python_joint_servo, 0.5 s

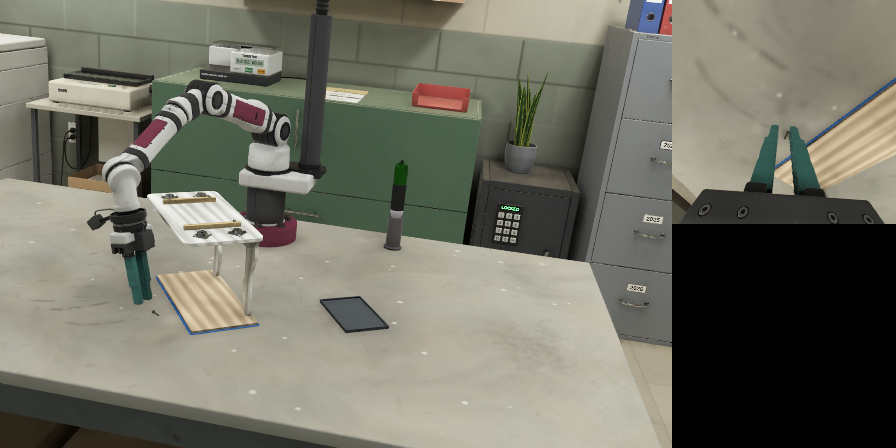R joints 16 64 58 -5 70 -117, 527 -100 35, 5 20 -98, -96 27 1, 16. Camera 1778 473 669, -94 -15 -32, -19 98 9
arm.servo_j([0.284, 1.115, 1.013, -0.082, 1.214, -2.041])
arm.gripper.move(0.016)

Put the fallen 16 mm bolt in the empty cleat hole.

arm.servo_j([0.277, 1.109, 1.028, -0.076, 1.204, -2.035])
